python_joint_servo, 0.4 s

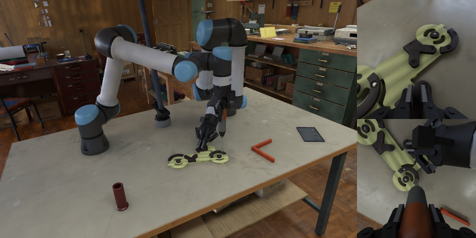R joints 43 25 79 105 90 8, 458 125 970, 1 0 -100, -56 83 0, 35. L joints 16 28 152 217 59 146, 379 63 801, 36 -63 -69, -87 -50 0, 10. Camera 1285 -443 1445, -83 35 -44, 42 90 -7
right.servo_j([0.743, 0.441, 1.383, 1.828, 1.579, 0.145])
right.gripper.move(0.035)
left.servo_j([0.276, 0.486, 2.656, 3.790, 1.034, 2.550])
left.gripper.move(0.010)

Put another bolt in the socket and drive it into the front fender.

right.servo_j([0.744, 0.445, 1.382, 1.830, 1.579, 0.146])
right.gripper.move(0.001)
left.servo_j([0.279, 0.495, 2.651, 3.785, 1.042, 2.547])
